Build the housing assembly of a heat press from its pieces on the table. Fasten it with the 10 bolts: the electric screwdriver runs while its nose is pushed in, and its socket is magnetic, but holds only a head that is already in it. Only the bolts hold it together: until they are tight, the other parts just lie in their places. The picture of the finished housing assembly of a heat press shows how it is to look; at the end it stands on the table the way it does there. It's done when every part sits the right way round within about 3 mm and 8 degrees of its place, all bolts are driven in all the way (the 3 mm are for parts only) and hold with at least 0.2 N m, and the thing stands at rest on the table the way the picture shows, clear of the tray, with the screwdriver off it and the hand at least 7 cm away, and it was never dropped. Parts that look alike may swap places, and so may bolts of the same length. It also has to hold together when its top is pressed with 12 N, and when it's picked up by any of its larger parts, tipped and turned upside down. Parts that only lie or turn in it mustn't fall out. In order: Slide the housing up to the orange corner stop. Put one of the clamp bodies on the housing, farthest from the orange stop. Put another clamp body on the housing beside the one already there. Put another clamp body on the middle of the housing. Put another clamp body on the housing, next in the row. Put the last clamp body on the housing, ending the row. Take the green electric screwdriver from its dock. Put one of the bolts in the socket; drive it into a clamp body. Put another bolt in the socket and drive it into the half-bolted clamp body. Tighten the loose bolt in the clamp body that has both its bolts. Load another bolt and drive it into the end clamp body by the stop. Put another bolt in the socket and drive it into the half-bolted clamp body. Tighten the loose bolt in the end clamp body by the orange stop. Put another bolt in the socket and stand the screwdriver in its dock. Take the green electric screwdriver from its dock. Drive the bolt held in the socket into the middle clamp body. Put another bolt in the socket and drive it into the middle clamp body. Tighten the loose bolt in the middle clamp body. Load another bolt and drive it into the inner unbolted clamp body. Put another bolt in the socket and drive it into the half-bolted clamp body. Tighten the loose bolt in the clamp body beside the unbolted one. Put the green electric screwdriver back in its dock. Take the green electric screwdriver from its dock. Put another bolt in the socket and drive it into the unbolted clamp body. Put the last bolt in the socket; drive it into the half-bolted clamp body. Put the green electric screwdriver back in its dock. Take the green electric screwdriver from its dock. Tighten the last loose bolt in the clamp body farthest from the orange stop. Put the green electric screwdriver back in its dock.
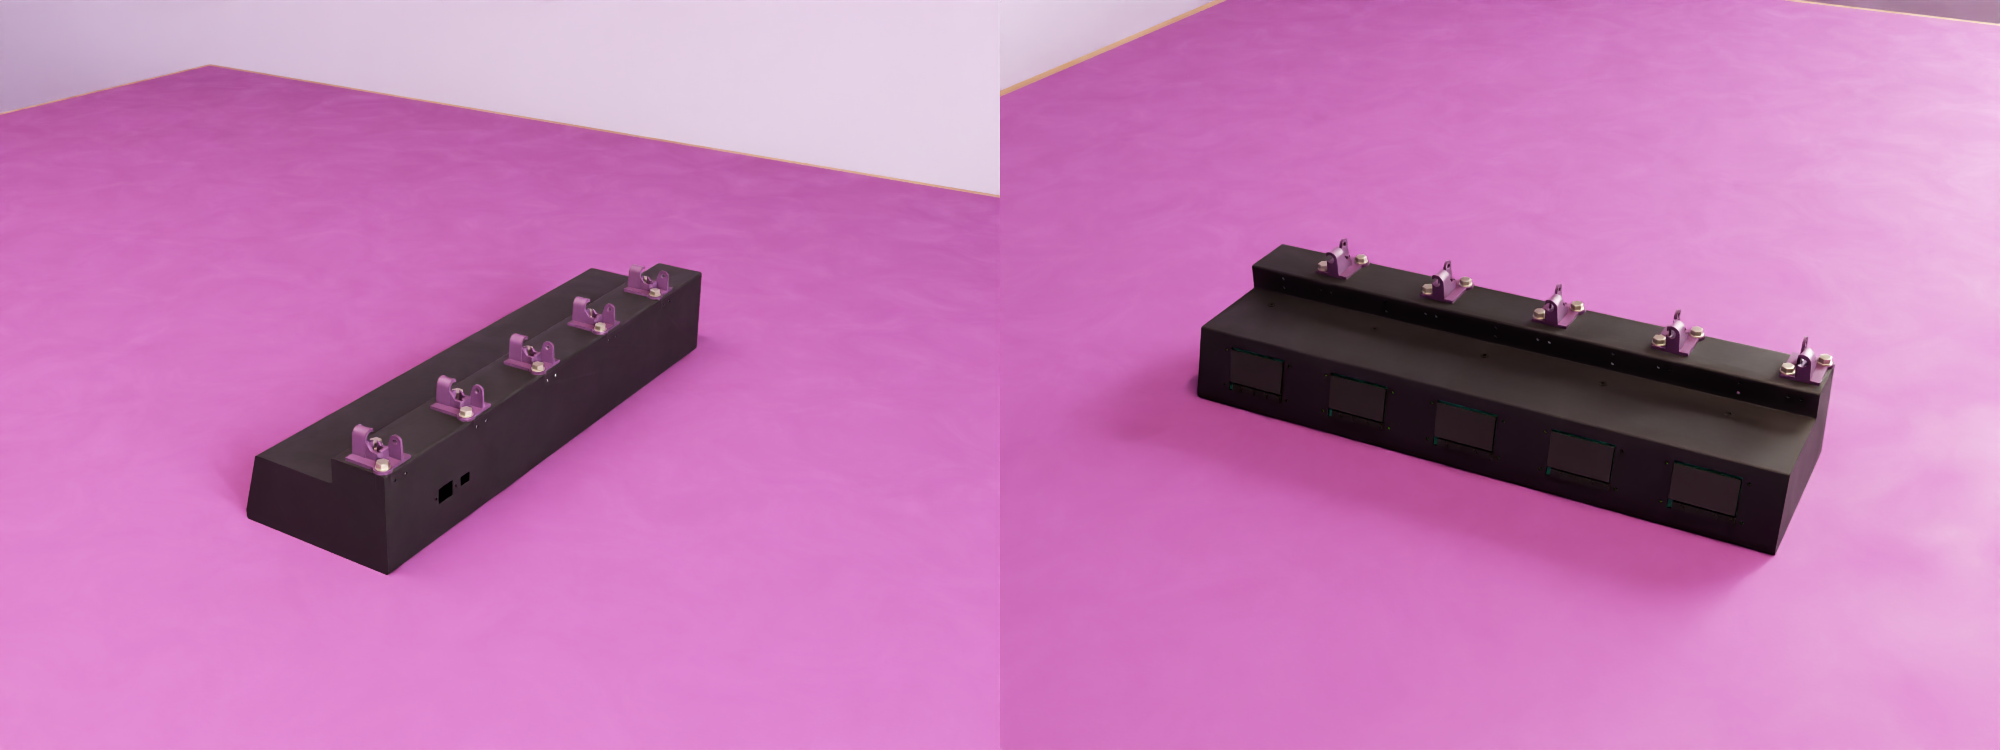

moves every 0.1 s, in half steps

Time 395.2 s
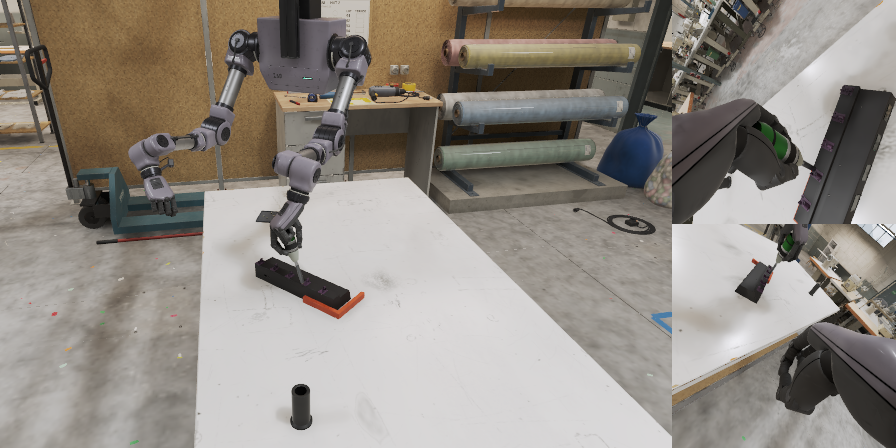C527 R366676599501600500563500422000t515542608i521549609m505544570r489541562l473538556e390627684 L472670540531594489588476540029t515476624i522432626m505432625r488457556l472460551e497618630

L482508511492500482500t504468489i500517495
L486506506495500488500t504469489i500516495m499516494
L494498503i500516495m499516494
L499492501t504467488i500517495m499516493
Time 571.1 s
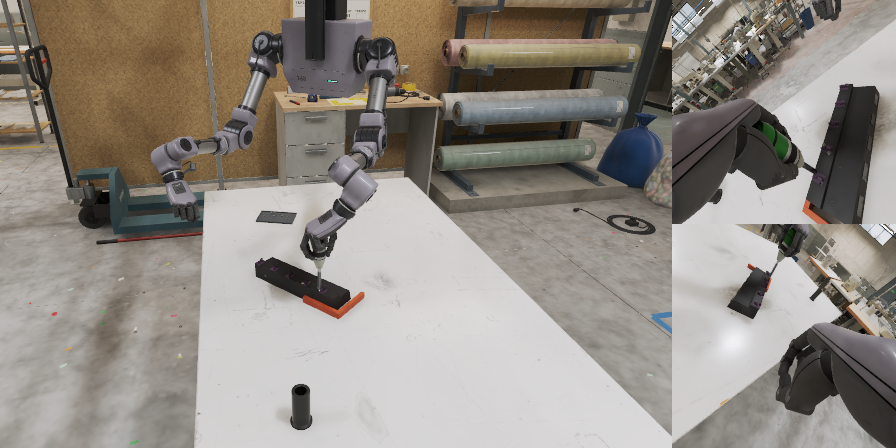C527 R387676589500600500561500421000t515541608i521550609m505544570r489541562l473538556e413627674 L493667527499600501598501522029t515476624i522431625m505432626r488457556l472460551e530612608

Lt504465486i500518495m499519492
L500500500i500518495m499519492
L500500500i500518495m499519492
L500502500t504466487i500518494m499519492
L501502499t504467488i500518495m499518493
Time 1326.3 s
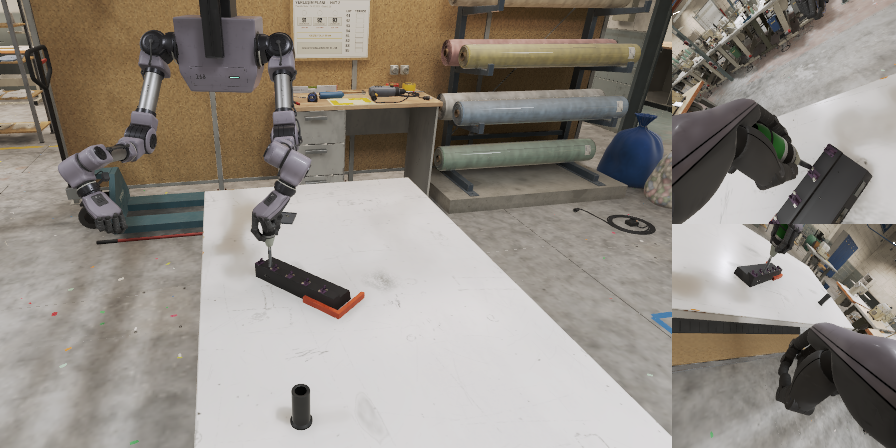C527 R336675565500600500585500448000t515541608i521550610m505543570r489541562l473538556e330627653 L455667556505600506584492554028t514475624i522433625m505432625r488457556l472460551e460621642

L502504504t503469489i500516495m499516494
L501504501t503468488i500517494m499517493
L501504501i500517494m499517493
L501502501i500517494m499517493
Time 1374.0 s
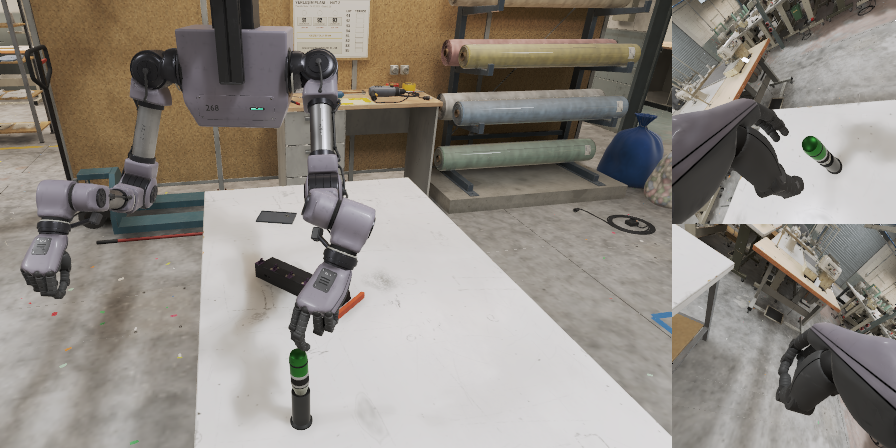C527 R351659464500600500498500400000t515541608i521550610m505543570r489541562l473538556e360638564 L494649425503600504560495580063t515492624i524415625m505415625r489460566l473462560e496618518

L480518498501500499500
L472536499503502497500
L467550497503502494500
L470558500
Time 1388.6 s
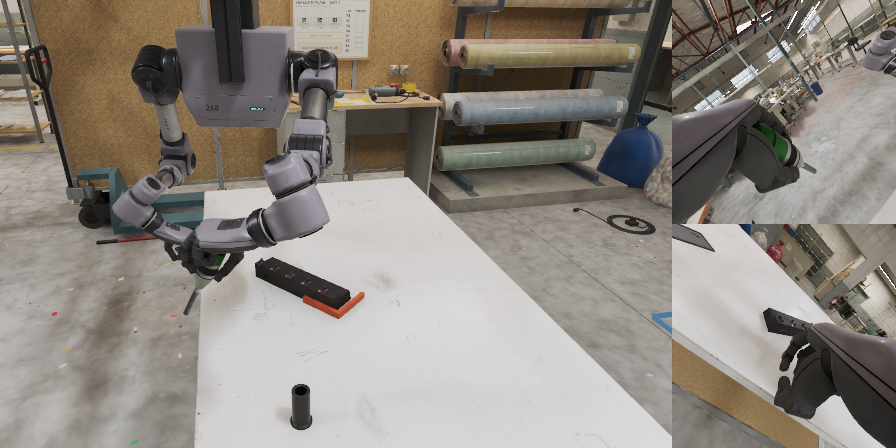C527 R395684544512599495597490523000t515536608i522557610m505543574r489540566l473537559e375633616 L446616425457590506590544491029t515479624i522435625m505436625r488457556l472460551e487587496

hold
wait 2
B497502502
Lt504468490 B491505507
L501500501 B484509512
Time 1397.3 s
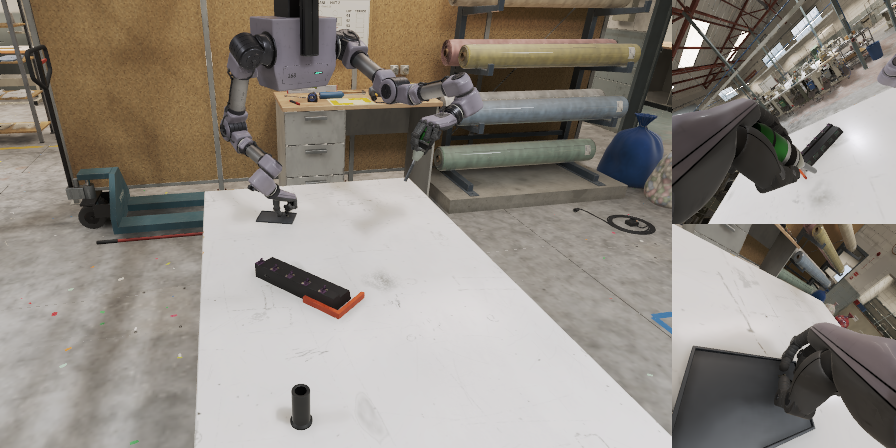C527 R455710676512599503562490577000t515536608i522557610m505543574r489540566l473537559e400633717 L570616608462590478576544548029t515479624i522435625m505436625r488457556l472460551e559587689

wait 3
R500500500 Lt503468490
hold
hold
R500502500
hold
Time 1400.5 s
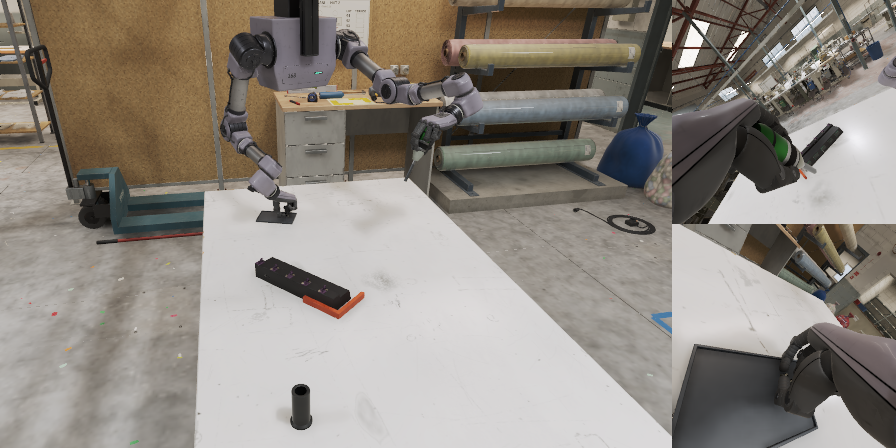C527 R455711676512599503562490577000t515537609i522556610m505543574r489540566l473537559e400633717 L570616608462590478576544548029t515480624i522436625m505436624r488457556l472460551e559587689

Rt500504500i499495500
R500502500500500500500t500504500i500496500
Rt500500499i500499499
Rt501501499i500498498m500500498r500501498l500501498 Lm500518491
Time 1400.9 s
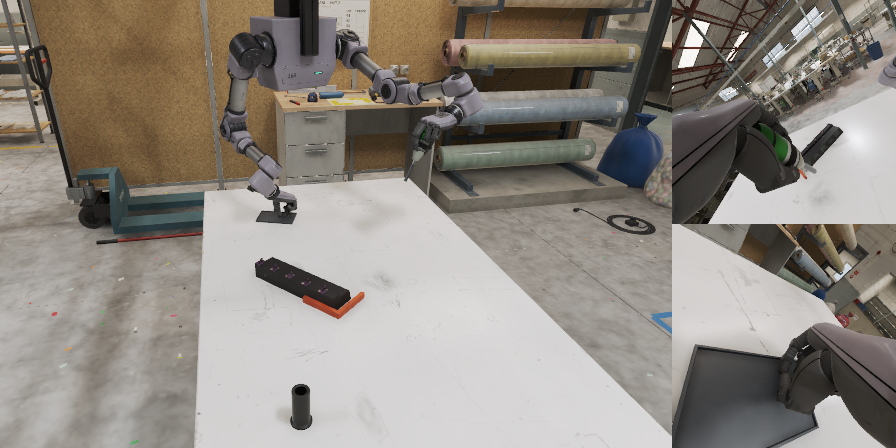C527 R455711676512599503563490577000t515541609i521552610m505543574r489540566l473537559e400633717 L570616608462590478576544548029t515480624i522436625m505436624r488457556l472460551e559587689

Rm500500497r500500497l500500498
Rt501502500i500497499m500500497r500500497l500500497
Rm500500497r500500497l500500498 Lt504467490
Rm500500497
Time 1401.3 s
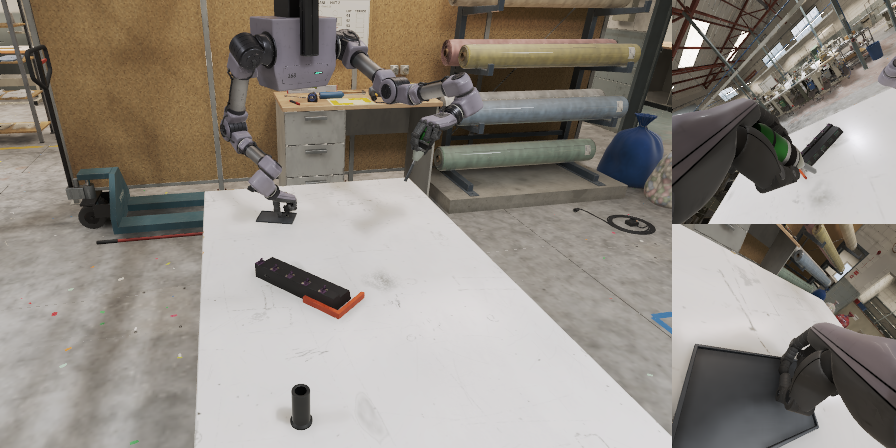C527 R455711676512599503563490577000t515540608i521552610m505544571r489540563l473538556e400633717 L570616608462590478576544548029t515480624i522436625m505436624r488457556l472460551e559587689

Rt501502499r500501498l500501499
R503500500t501504498i500495497m500500498l500501499
Rm500500498r500501498l500501498
R503496500
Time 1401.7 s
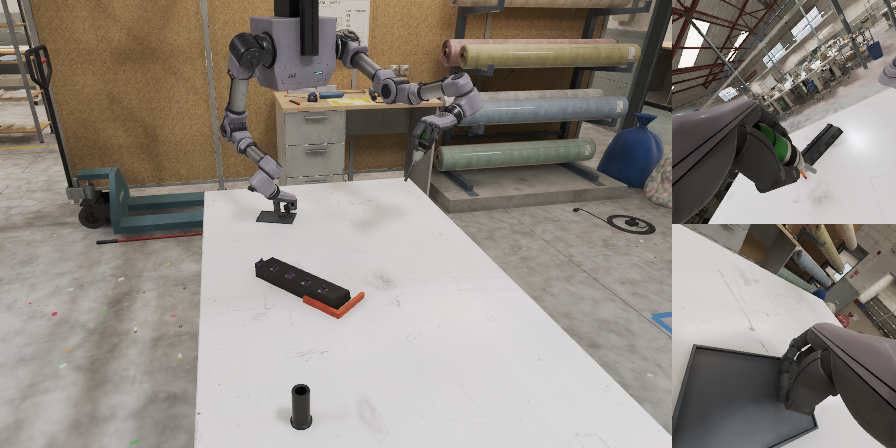C527 R455711676512599503563490577000t515540608i521551610m505544567r488541560l473539554e401633717 L570616608462590478576544548029t515480624i522436625m505436624r488457556l472460551e559587689

R500490500
R500484500
R499480499
R499480499
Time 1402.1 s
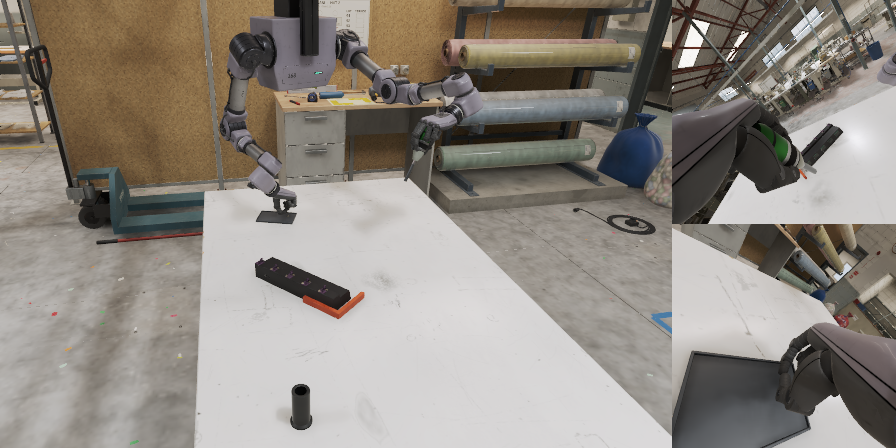C527 R455707676512599503563490577000t515540608i521551610m505544567r488541559l473539554e400633718 L570616608462590478576544548029t515480624i522436625m505436624r488457556l472460551e559587689

R499480499
R500482500
R501488499
R503494500
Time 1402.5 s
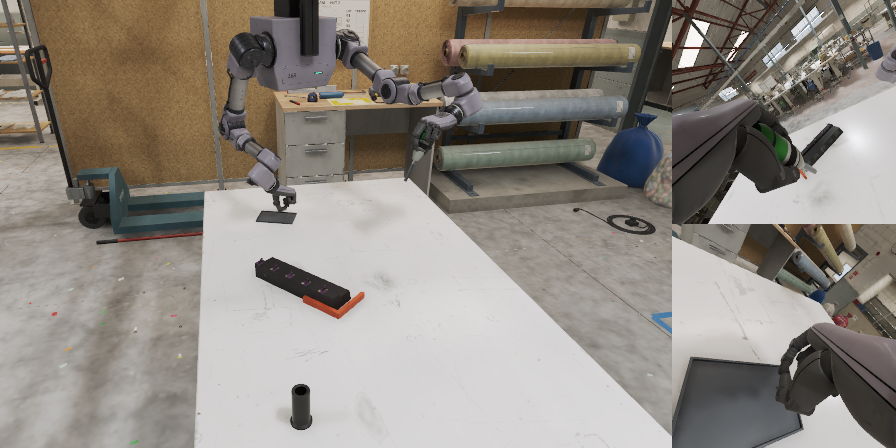C527 R455704676512599503563490577000t515540608i521551610m505544567r488541559l473539554e399632718 L570616608462590478576544548029t515480624i522436625m505436624r488457556l472460551e559587689

hold
hold
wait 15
R500494500
R500484497
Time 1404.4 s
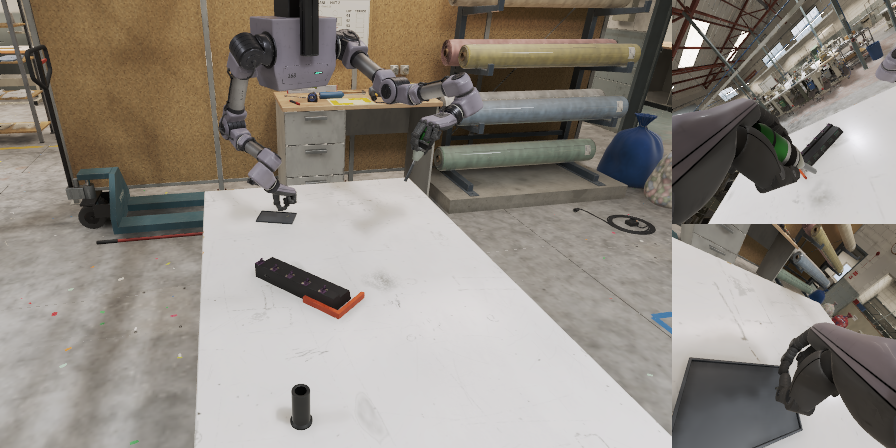C527 R455703676512599503563490577000t515540608i521551610m505544567r488541559l473539554e399632719 L570616608462590478576544548029t515480624i522436625m505436624r488457556l472460551e559587689

R507472493500500497500
R522462482498498493500i500496498
R538458470497496492500
R552460460495496488500
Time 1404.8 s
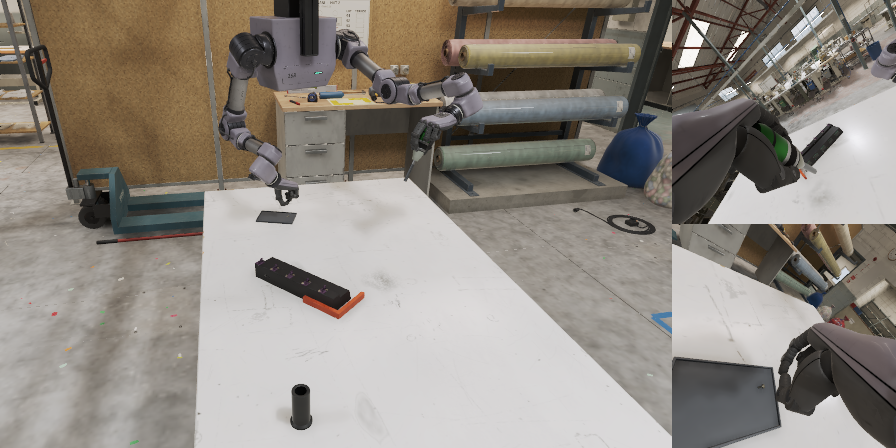C527 R459696672516599502561489578000t515540608i521551610m505544567r488541559l473539554e400633717 L570616608462590478576544548029t515480624i522436625m505436624r488457556l472460551e559587689

R563464451496494483500
R569468444495494482500
R572470441495494482500
R572472447495494482500
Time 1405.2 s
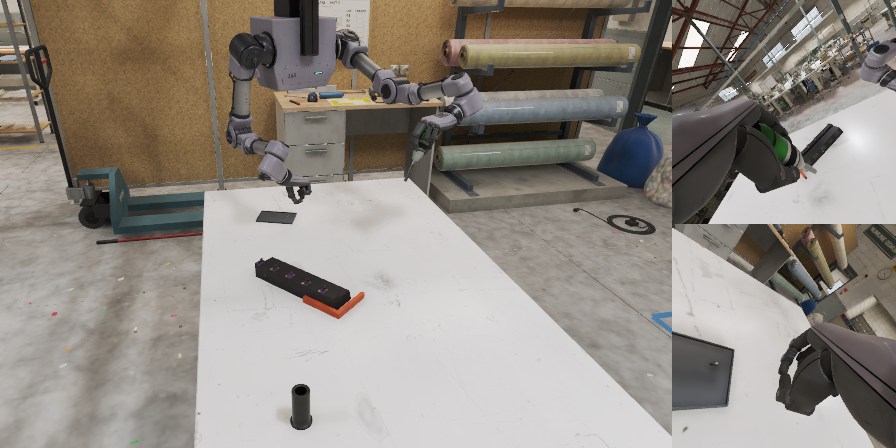C527 R474689661528596499556484581000t515540608i521551610m505544567r488541559l473539554e409638707 L570616608462590478576544548029t515480624i522436625m505436624r488457556l472460551e558587689

R568472448493494481500
R569472444493494481500
R572470441495494479500
R571470445495494482500
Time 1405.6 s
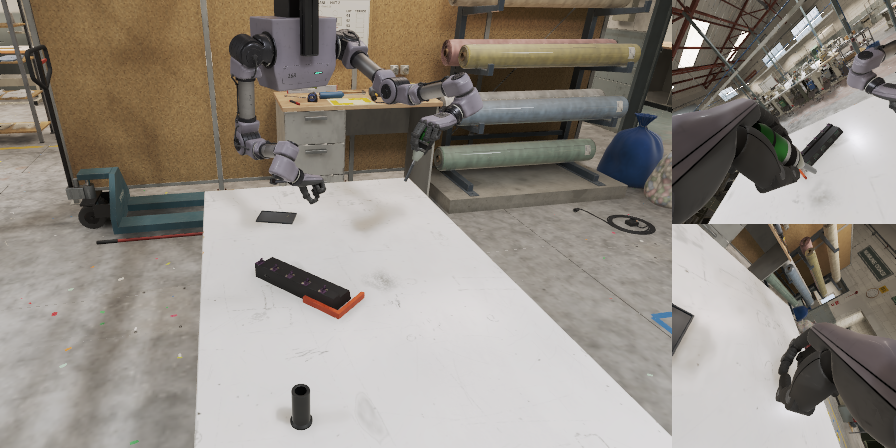C527 R490682649542591497550480585000t515540608i521551610m505544567r488541559l473539554e419641696 L570616608462590478576544548029t515480624i522436625m505436624r488457556l472460551e558587689

R568470448495494482500
R568470448493494481500
R568470443493496481500
R569472444495496482500
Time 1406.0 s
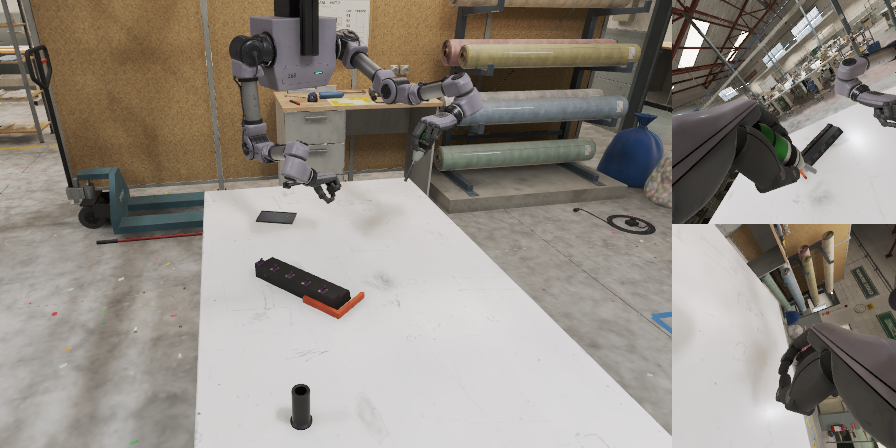C527 R505676637554584495543477587000t515540608i521551610m505544567r488541559l473539554e429641684 L570616608462590478576544548029t515480624i522436625m505436624r488457556l472460551e558587689

R569472444495494482500
R567472447493494481500
R567472447493494481500
R567474447493494481500
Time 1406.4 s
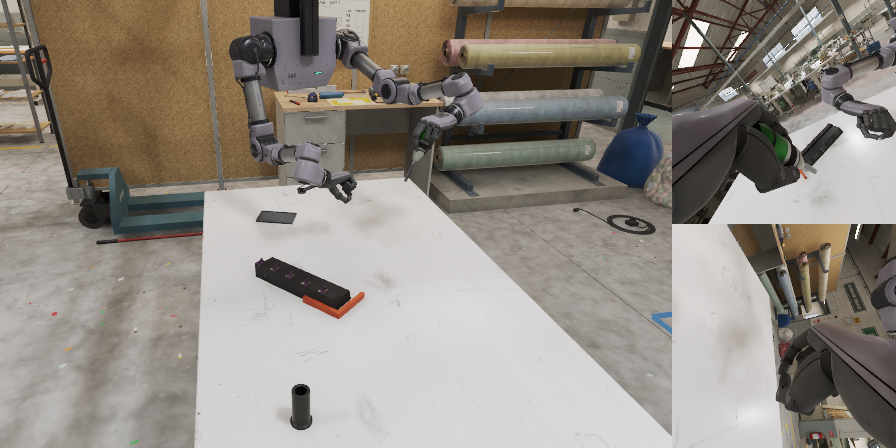C527 R520669626566575495535475590000t515540608i521551610m505544567r488541559l473539554e439638671 L570616608462590478576544548029t515480624i522436625m505436624r488457556l472460551e558587689

R568474445495494482500
R566470444495496482500
R569468444492496482500
R574470445492494482500
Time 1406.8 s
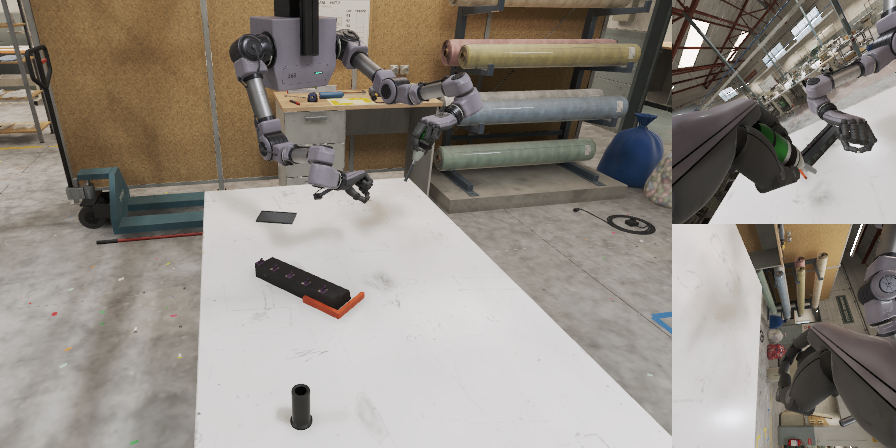C527 R536663614575565495528475593000t515540608i521551610m505544567r488541559l473539554e450632658 L570616608462590478576544548029t515480624i522436625m505436624r488457556l472460551e558587689

R577470448493494481500
R570470450495496482500
R560468457495496485500
R553466465495496488500
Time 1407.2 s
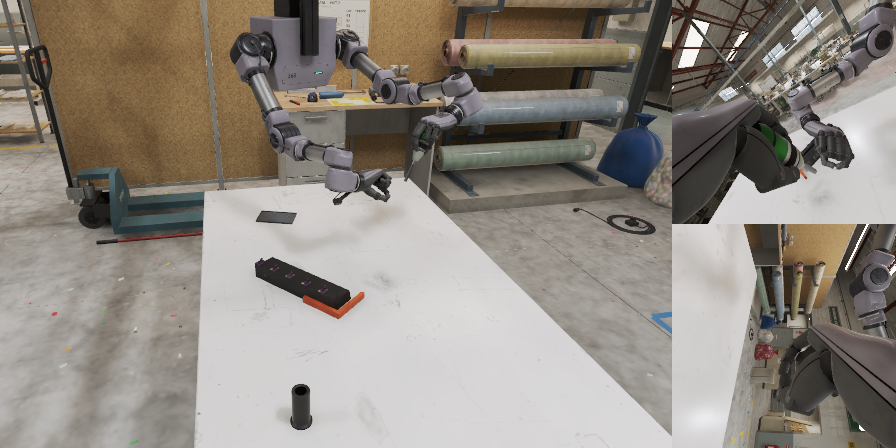C527 R551656603584554496520475595000t515540608i521551610m505544567r488541559l473539554e461619644 L570616608462590478576544548029t515480624i522436625m505436624r488457556l472460551e558587689

R543468477497498492500 Li499520492
R529468491 Li499520492
R516472501499500499500 Li499520492
R509480502 Li499520492
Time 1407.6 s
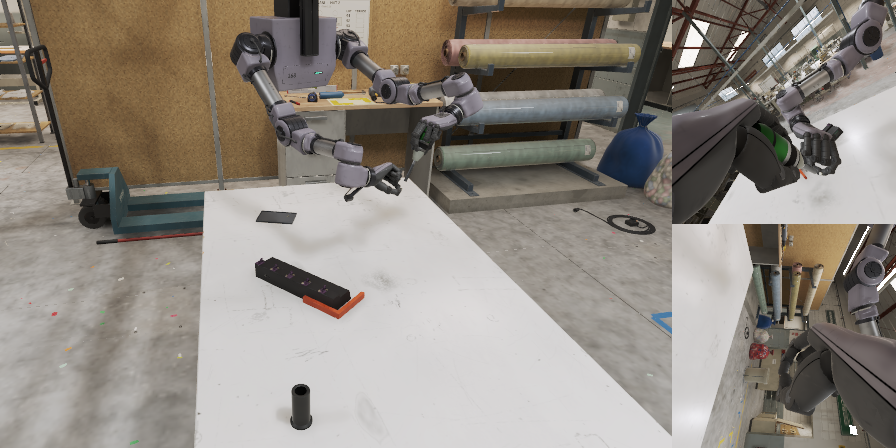C527 R558649600586551496518476595000t515540608i521551610m505544567r488541559l473539554e466613640 L570616608462590478576544548029t515480624i522436625m505436624r488457556l472460551e558587689

R504488501 Li499520492
R501494501 Li499520492
Li499520492
Li499520492
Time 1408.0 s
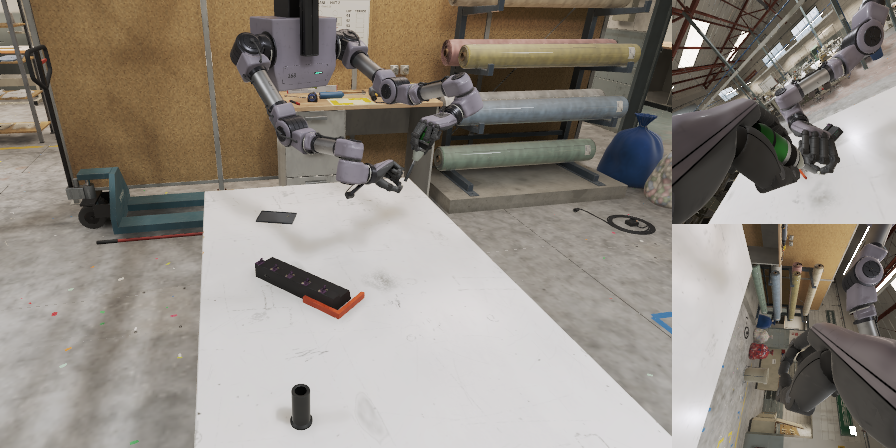C527 R559647601586551496518476595000t515540608i521551610m505544567r488541559l473539554e467613640 L570616608462590478576544548029t515480624i522436625m505436624r488457556l472460551e559587689

Li499520492
R501500499 Li499520492
Li499520492
Li499520492
Li499520492
Li499520492
Li499520492
Li499520492
Li499520492
Li499520492
Li499520492
Li499520492
Li499520492
Li499520492
Li499520492
Li499520492
Li499520492
Li499520492
Li499520492
Lt505467490i499520492
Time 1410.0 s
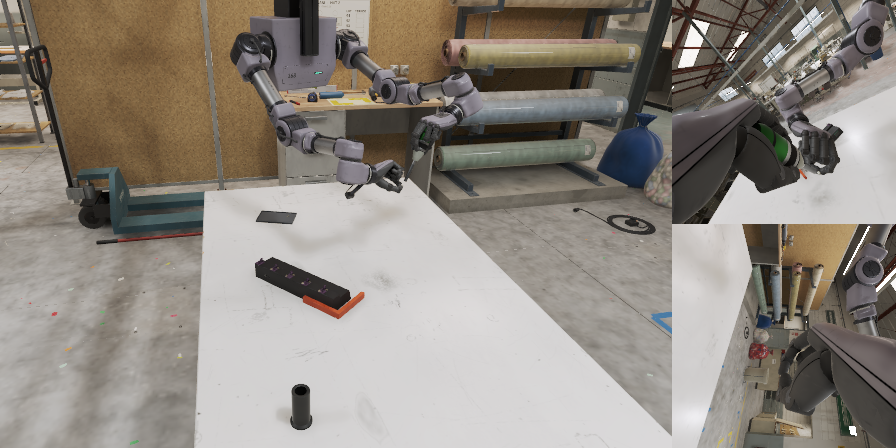C527 R559647601586551496518476595000t515540608i521551610m505544567r488541559l473539554e467613640 L570616608462590478576544548029t515480624i522436625m505436624r488457556l472460551e559587689

Li499520492
Lt504467490i499520492
Li499520492
Li499520492
Li499520492
Li499520492
Li499520492
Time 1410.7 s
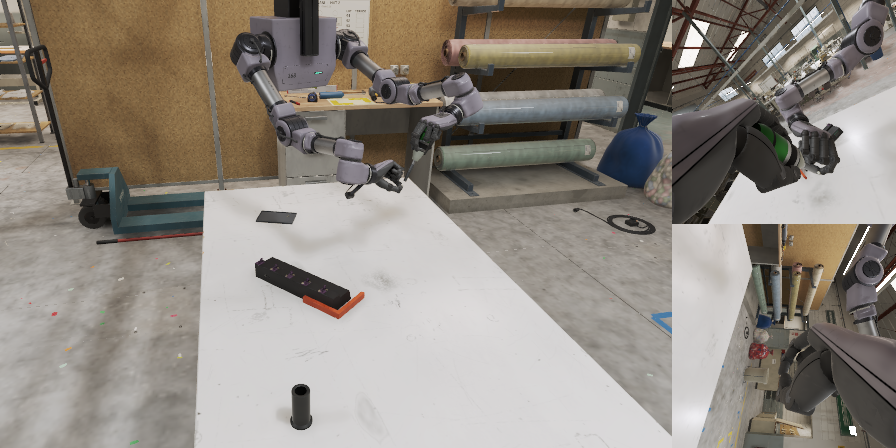C527 R559647601586551496518476595000t515540608i521551610m505544567r488541559l473539554e467613640 L570616608462590478576544548029t516480624i522436625m505437624r488457556l472460551e559587689

Lt502467490i499520492
Li499520492
Li499520492
hold
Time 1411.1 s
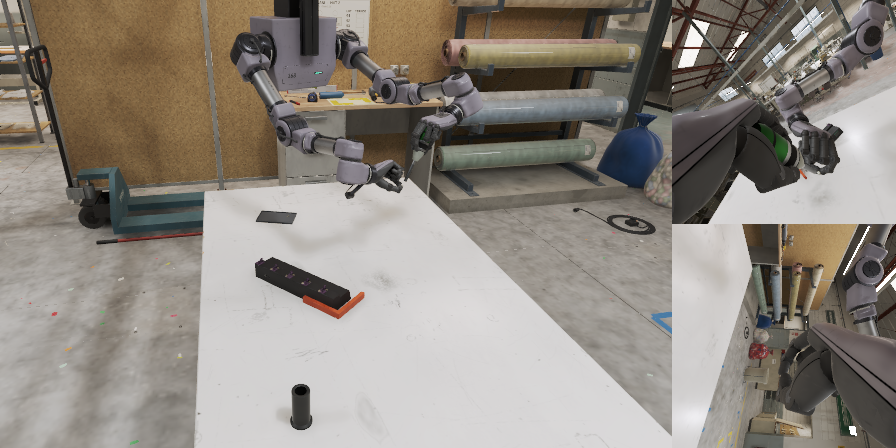C527 R559647601586551496518476595000t515540608i521551610m505544567r488541559l473539554e467613640 L570616608462590478576544548029t515480624i522436625m505436624r488457556l472460551e559587689

hold
hold
hold
hold
Lm500517491
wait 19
Lt504467490
hold
hold
hold
hold
hold
hold
hold
Lt503467490
hold
hold
R500498500
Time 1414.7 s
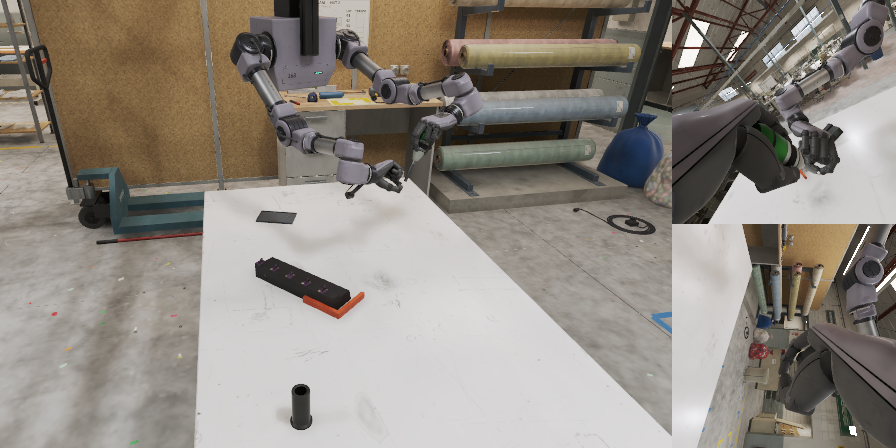C527 R559647601586551496518476595000t515540608i521551610m505544567r488541559l473539554e467613640 L570616608462590478576544548029t515480624i522436625m505436624r488457556l472460551e559587689

R501494499
R503492497
R504488498
R504488498
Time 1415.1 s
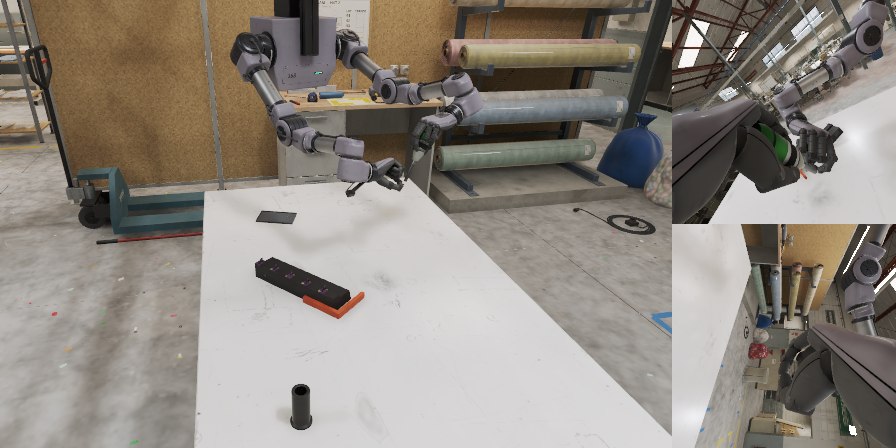C527 R559645600586551496518476595000t515540608i521551610m505544567r488541559l473539554e467613640 L570616608462590478576544548029t515480624i522436625m505436624r488457556l472460551e559587689

R503490500
R503492500
Rt502504498
R503498503
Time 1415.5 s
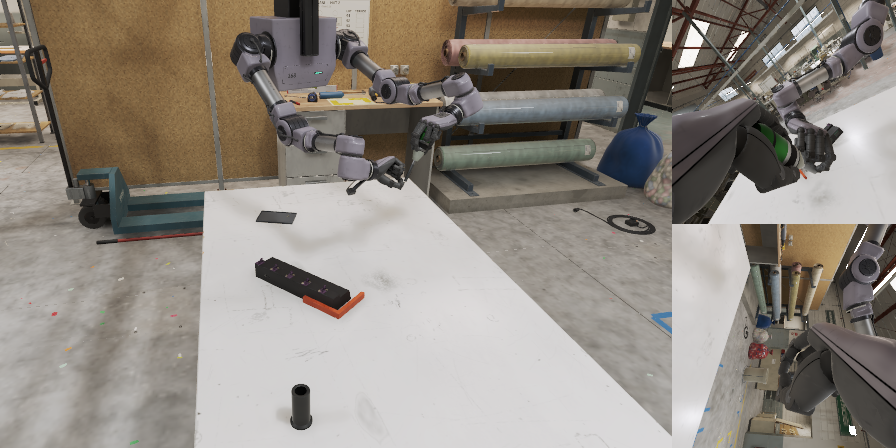C527 R560644600586551496518476595000t515540608i521551610m505544567r488541559l473539554e467612640 L570616608462590478576544548029t515480624i522436625m505436624r488457556l472460551e559587689

hold
R501498501
hold
R503498500
